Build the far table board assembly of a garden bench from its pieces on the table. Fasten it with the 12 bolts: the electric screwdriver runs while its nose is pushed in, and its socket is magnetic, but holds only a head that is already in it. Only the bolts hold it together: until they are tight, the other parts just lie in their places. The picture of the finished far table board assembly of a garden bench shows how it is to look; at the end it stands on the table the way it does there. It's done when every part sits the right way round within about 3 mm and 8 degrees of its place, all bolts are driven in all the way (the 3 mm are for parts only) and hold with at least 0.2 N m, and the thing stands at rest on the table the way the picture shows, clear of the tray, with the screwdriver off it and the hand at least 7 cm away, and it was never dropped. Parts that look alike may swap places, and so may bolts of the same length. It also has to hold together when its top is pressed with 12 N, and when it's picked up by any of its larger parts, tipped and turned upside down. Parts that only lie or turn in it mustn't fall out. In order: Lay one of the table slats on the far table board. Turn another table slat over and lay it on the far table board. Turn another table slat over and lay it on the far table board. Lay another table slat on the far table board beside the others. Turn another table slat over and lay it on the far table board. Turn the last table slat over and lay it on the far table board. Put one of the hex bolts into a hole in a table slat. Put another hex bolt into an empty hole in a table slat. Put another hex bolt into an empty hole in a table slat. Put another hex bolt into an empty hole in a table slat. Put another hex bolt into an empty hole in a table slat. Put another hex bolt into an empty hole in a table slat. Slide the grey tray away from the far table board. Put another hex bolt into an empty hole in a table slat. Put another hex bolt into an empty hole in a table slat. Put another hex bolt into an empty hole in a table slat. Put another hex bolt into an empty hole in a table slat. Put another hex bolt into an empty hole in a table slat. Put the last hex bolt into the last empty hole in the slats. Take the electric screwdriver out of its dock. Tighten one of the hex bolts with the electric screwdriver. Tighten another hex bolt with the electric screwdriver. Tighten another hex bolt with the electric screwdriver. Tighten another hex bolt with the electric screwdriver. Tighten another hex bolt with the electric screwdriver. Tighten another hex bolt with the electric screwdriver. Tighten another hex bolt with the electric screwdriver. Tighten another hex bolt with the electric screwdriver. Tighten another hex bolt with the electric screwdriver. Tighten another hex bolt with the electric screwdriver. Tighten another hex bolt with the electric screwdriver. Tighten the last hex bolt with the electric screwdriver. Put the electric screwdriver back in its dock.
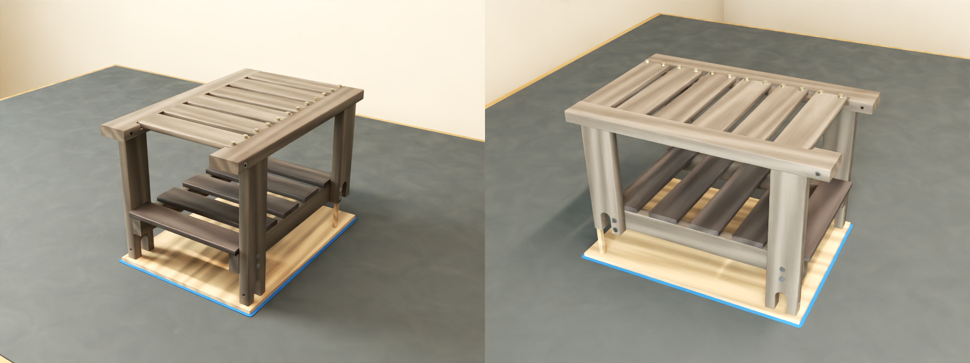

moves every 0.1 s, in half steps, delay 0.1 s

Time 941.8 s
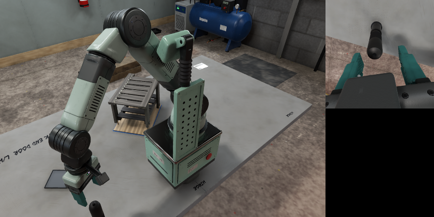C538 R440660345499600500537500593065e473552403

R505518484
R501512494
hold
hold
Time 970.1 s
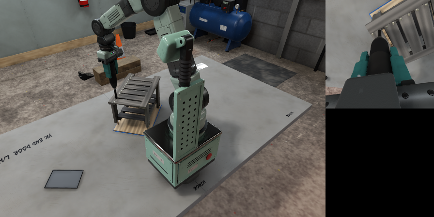C538 R435635488500600500553500585037e495542447

hold
hold
hold
hold
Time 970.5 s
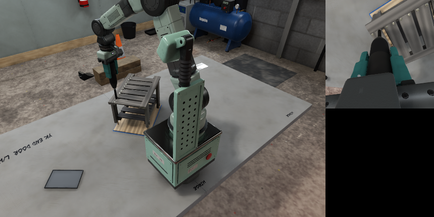C538 R435636489500600500553500585037e495542447

hold
hold
hold
hold
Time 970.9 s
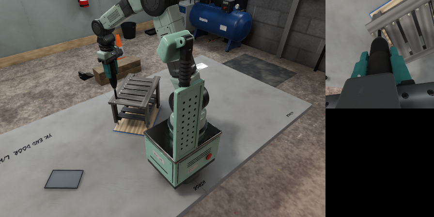C538 R435636489500600500553500585037e495542447

R500508500
hold
hold
hold
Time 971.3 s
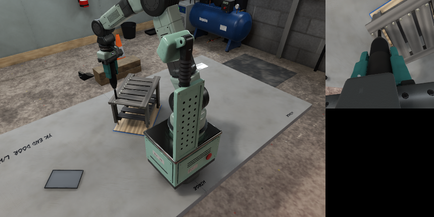C538 R435636489500600500553500585037e495542447

hold
hold
hold
hold
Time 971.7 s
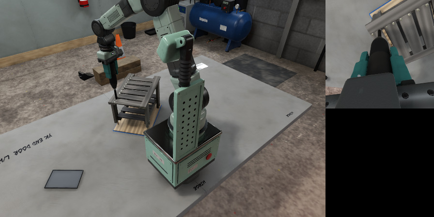C538 R435636489500600500553500585037e495542447

hold
R502508499
hold
hold
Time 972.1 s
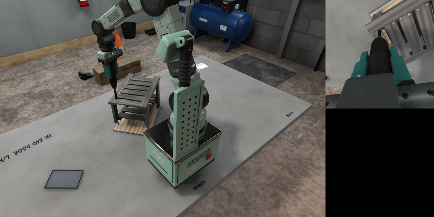C538 R435636489500600500553500585037e495542447

hold
hold
hold
hold
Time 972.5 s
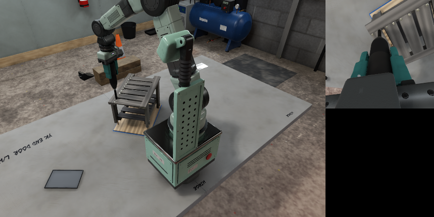C538 R435636488500600500553500585037e495542447

R500508500
hold
hold
hold
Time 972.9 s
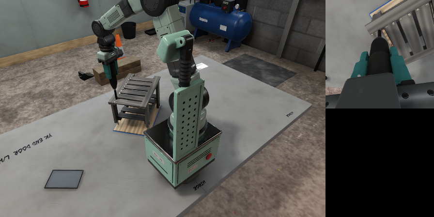C538 R435637489500600500553500585037e495542447

hold
hold
hold
hold
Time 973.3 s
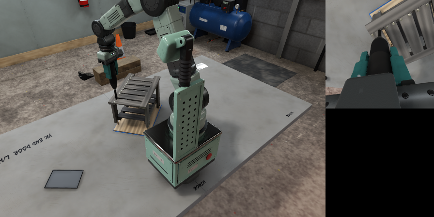C538 R435637489500600500553500585037e495542447

hold
R500508500
hold
hold
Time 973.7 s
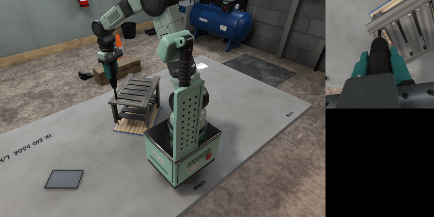C538 R435637489500600500553500585037e495542447

hold
hold
hold
hold
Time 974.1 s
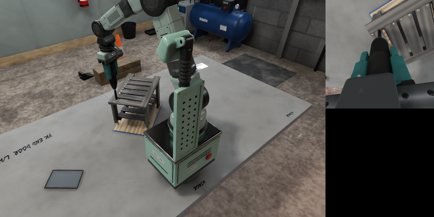C538 R435637489500600500552500585037e495542448

hold
hold
hold
hold
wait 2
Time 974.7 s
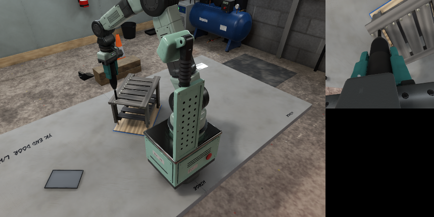C538 R435637489500600500553500585037e495542448

hold
hold
hold
hold
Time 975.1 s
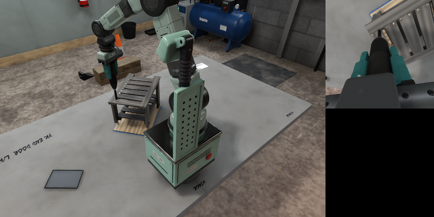C538 R435637489500600500553500585037e495542448

hold
hold
hold
hold
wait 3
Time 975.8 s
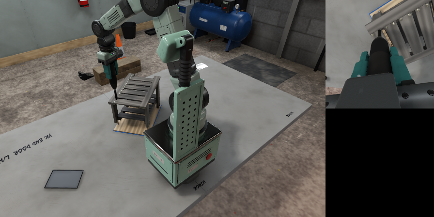C538 R435637489500600500553500585037e495542448

hold
hold
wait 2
R502498499
R502486499
